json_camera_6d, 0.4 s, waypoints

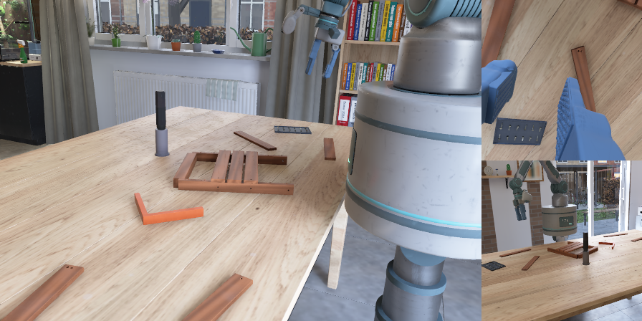R 228 -289 1309, -28 91 31, -96 -27 -5, 42. Base. Camera 405, 3 -95 -32
{"arm": {"position": [0.228, -0.289, 1.309], "rotation": [-0.041, 0.316, -0.948, -0.960, -0.275, -0.050], "gripper": 0.042}, "base": [0.000, 0.000, 0.000]}

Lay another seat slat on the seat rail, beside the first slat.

{"arm": {"position": [0.225, -0.176, 1.347], "rotation": [-0.043, 0.315, -0.948, -0.962, -0.270, -0.046], "gripper": 0.042}, "base": [0.000, 0.000, 0.000]}
